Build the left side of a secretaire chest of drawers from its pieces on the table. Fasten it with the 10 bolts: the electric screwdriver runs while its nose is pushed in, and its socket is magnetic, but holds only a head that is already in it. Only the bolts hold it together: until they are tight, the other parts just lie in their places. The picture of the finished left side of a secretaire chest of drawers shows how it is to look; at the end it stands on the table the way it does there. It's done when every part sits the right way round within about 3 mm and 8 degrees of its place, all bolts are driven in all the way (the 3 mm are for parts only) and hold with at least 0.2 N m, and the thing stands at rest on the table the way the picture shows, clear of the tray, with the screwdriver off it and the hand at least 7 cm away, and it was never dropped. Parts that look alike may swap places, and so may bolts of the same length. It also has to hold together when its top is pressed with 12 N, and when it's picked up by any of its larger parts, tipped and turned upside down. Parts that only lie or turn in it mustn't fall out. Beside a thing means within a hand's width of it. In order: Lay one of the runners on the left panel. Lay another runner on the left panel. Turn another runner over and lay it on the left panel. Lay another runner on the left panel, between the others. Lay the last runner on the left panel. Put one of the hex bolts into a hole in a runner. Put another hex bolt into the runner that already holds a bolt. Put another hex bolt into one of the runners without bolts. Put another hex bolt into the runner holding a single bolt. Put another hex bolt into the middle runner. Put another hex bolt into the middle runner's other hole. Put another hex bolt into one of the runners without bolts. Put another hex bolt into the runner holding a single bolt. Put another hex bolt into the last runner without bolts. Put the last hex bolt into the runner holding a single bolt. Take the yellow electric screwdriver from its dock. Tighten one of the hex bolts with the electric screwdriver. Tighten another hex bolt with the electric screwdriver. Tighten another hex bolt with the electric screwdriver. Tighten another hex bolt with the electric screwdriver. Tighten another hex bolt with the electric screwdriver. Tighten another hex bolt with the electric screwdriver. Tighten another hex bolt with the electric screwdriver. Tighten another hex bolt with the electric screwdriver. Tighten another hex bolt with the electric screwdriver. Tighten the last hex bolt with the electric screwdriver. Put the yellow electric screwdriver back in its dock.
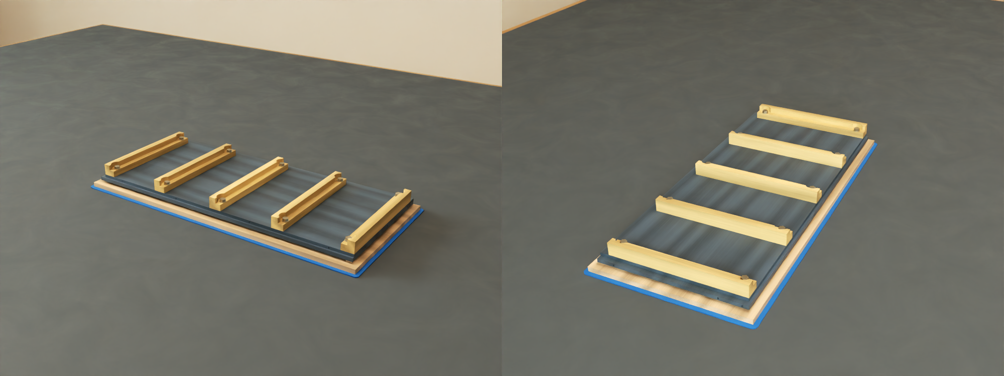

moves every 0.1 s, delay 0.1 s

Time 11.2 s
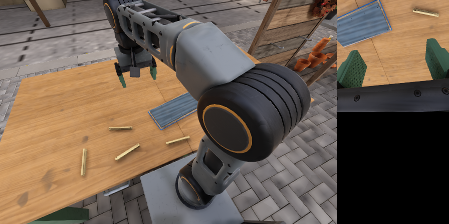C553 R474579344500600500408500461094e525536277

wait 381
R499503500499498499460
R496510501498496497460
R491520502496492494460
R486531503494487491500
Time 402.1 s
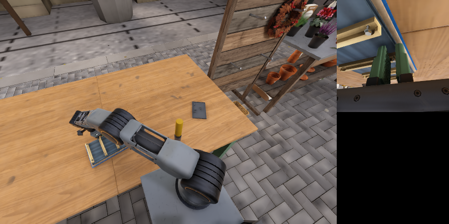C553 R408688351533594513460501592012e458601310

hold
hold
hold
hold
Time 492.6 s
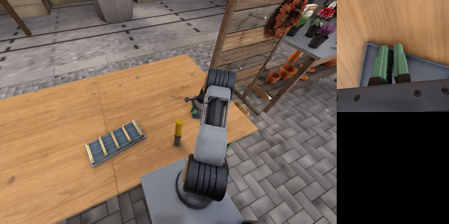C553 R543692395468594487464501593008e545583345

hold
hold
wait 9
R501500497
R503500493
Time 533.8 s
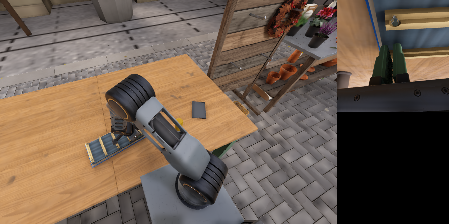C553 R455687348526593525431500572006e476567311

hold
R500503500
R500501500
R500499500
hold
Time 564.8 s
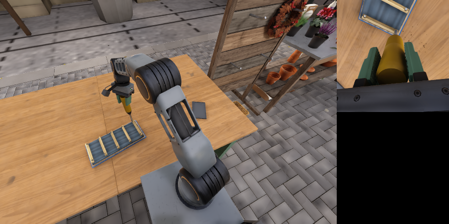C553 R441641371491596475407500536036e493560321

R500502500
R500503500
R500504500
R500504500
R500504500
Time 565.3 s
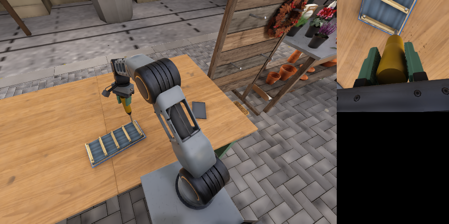C553 R441641372491596475407500536036e493561321

hold
hold
R500504500
hold
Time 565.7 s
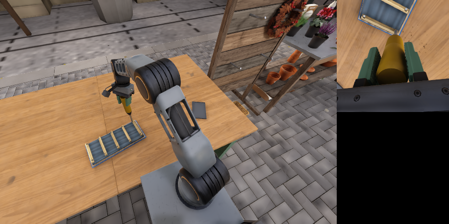C553 R441642372491596475407500536036e492561321

hold
hold
hold
hold
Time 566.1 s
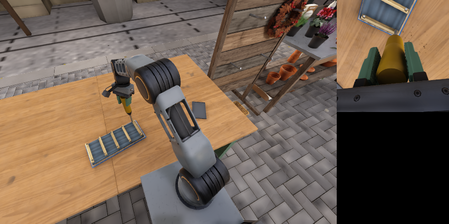C553 R441642372491596475407500536036e492561322

hold
hold
hold
hold
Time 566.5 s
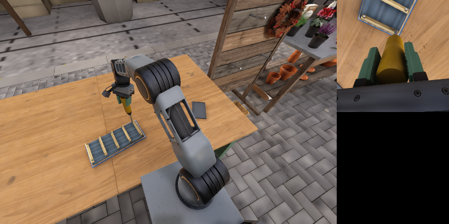C553 R441642372491596475407500536036e492561322

R500503500
R500504500
hold
hold
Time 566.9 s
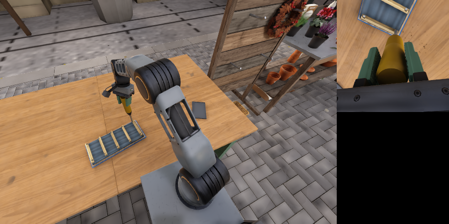C553 R441642372491596475407500536036e492561322

hold
hold
hold
R500504500
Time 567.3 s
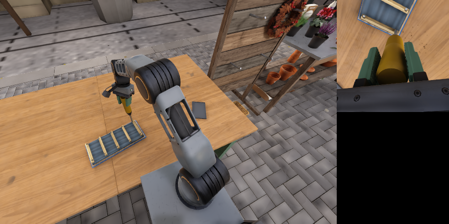C553 R441642372491596475407500536036e492561322

hold
hold
hold
hold
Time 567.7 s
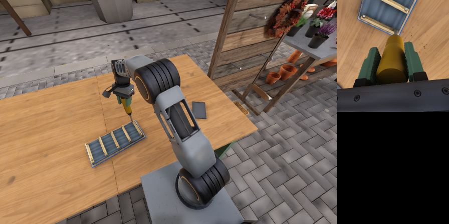C553 R441642372491596475407500536036e492561322

hold
hold
R500504500
hold
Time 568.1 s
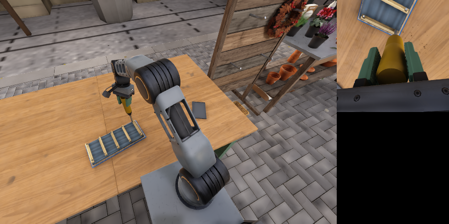C553 R441642372491596475407500536036e492561322

hold
hold
R500504500
hold
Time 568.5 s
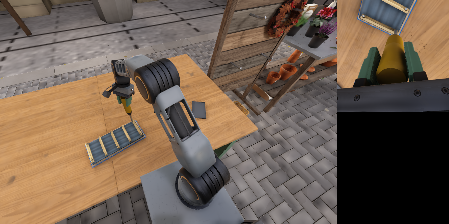C553 R441643372491596475407500536036e492561322

hold
hold
hold
hold
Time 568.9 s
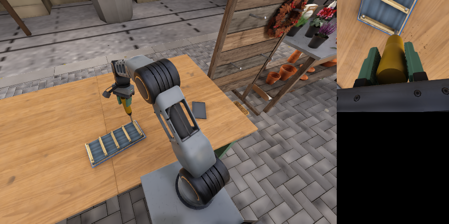C553 R441643372491596475407500536036e492562322

R500503500
hold
hold
hold
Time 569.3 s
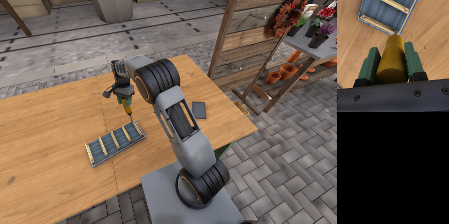C553 R441643372491596475407500536036e492561322

hold
hold
hold
hold
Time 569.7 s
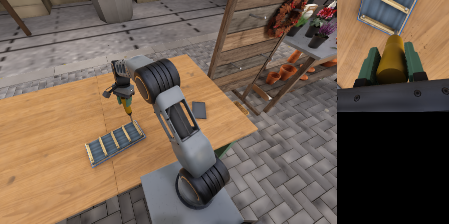C553 R441643372491596475407500536036e492561322

hold
hold
hold
hold
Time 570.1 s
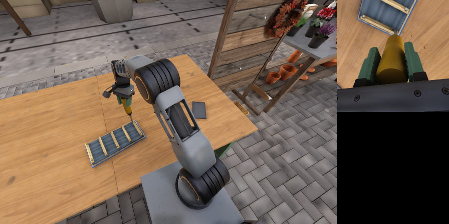C553 R441643372491596475407500536036e492561322

hold
hold
hold
hold
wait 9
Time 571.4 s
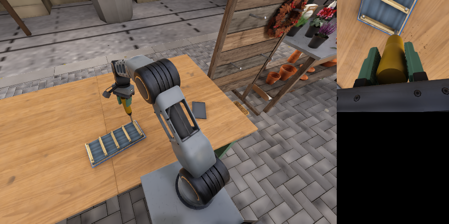C553 R441643372491596475407500536036e492561322

hold
hold
hold
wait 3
R500502500
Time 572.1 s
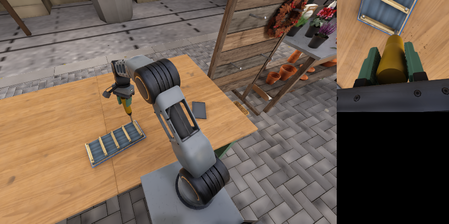C553 R441643372491596475407500536036e492561322

R500498500
R499493499
R495488497
R489482493
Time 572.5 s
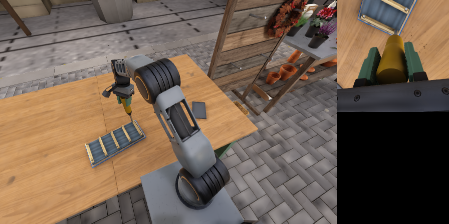C553 R441642371491596475407500536036e493561321

R478485485
R470493479
R470500479
R477503484500501500500
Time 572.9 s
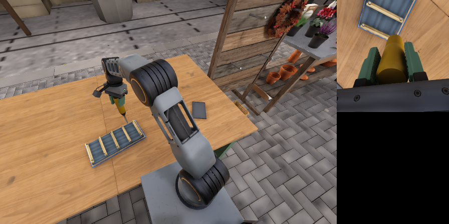C553 R433637366491596475407500536036e490560318

R487504491
R495503497
hold
hold
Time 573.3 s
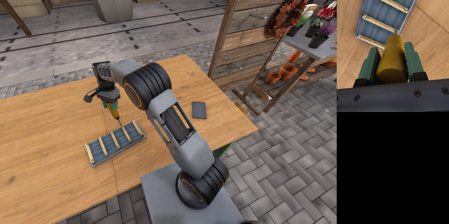C553 R426639361491596475407501537036e487562317

R500499500
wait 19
R501500500
R501501500
R500501500
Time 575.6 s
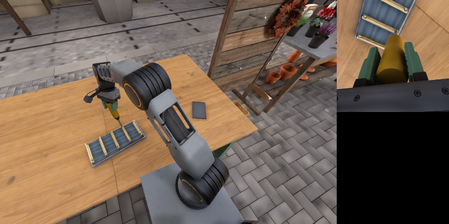C553 R426640361491596475407500537036e486562317

R500501500
R500502500
R501502500
R501502500
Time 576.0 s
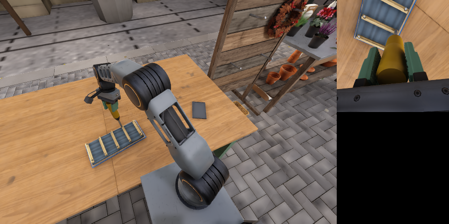C553 R426641361491596475407500537036e486562317

R500503500
R500504500
R500504500
hold
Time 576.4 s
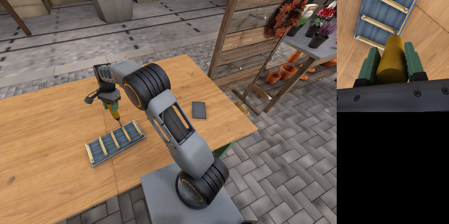C553 R426641361490596475407500537036e486562317

hold
R500504500
hold
hold
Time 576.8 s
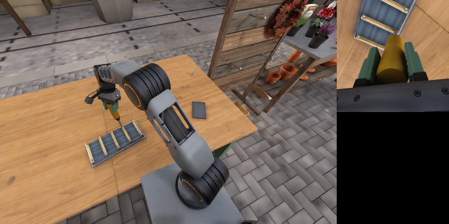C553 R426642361490596475407500537036e486562317

hold
hold
hold
hold
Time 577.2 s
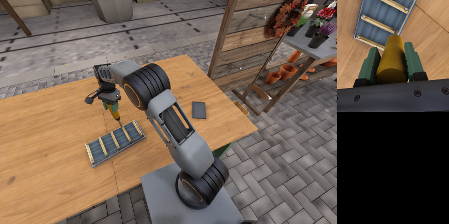C553 R426642361490596475407500537036e486563317

R500504500
hold
hold
hold
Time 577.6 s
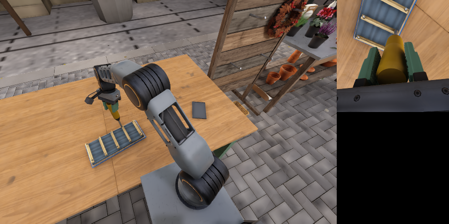C553 R426642361490596475407500537036e486563317

hold
hold
R500504500
hold
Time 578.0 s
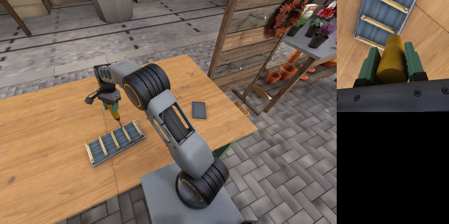C553 R426642361490596475407500537036e486563318

hold
hold
hold
hold
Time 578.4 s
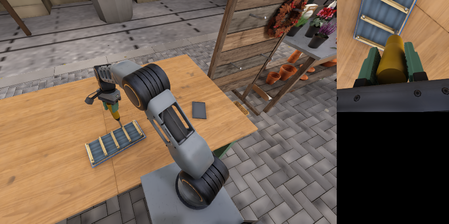C553 R426642361490596475407500537036e486563318

R500504500
hold
hold
hold
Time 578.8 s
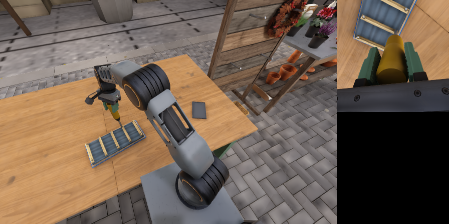C553 R426642361491596475407500537036e486563318

hold
hold
R501504500
hold
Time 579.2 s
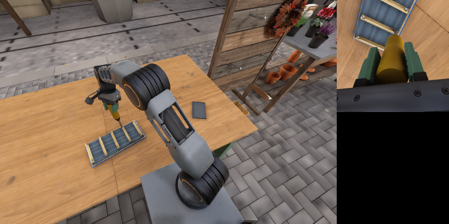C553 R426642361491596475407500537036e486563318

hold
hold
R500504500
hold
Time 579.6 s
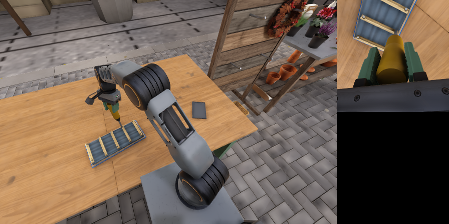C553 R426643361490596475407500537036e486563318

hold
hold
hold
hold
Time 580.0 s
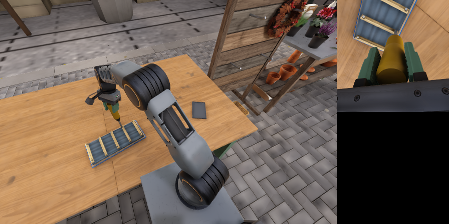C553 R426643361490596475407500536036e486563318

hold
hold
hold
hold
hold
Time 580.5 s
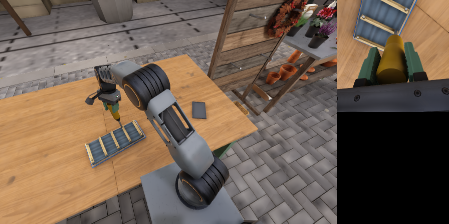C553 R426643361490596475407500537036e486563318

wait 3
R500500500
R500495500
R497490497
R492484493
R482485486
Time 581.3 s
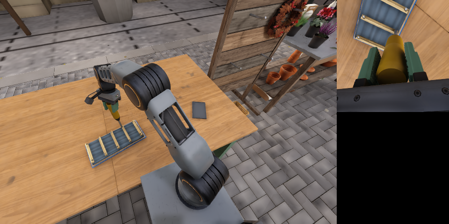C553 R426641361491596475407501537036e486562317

R472492481500500501500
R469499479
R474502482
R485503489
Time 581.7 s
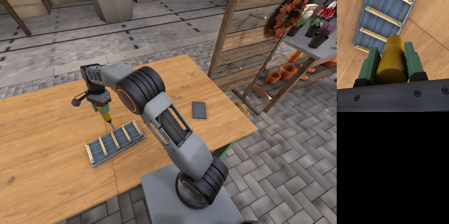C553 R416638354490596475407500537036e482563314

R493503496
R499502500
R500501501500499500500
R500499500
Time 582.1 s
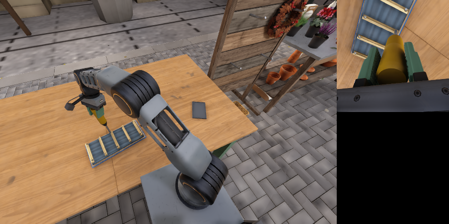C553 R411639351490596475407500537036e479565313

hold
hold
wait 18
R501499501
R501500501
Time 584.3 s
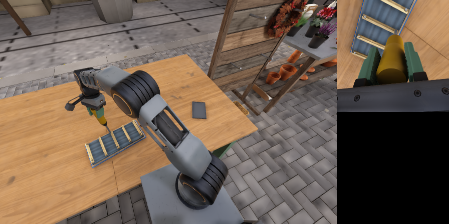C553 R411640351490596475407500536036e479565313

R500501501
R500502500
R500502500
R501503500
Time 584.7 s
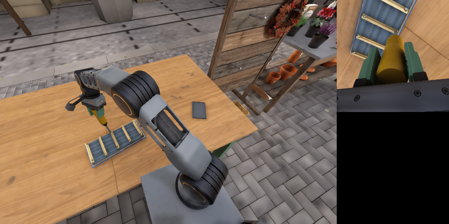C553 R411640351490596475407500536036e479566313

R500505500
R500505500
R500505500
R500505500
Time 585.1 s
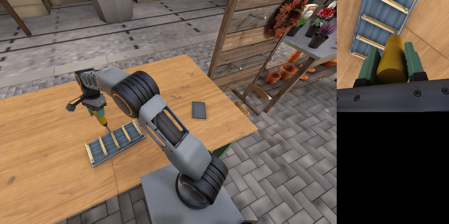C553 R411641351490596475407500536036e479566314

hold
hold
hold
R500503500
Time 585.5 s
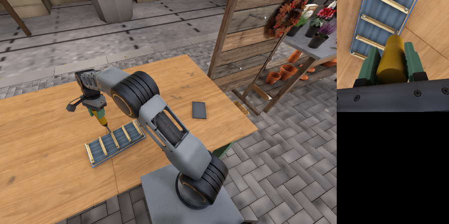C553 R411641351490596475407500536036e479566314

R500504500
hold
hold
hold
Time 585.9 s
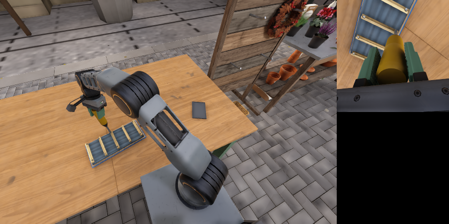C553 R411642351490596475407500536036e478566314

hold
hold
R500504500
hold
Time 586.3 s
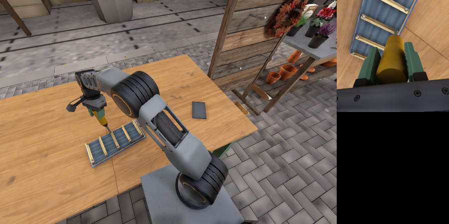C553 R411642351490596475407500536036e478566314

hold
hold
hold
hold
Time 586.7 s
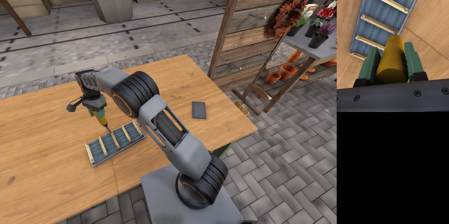C553 R411642351490596475407500536036e478566314

R500504500
hold
hold
hold
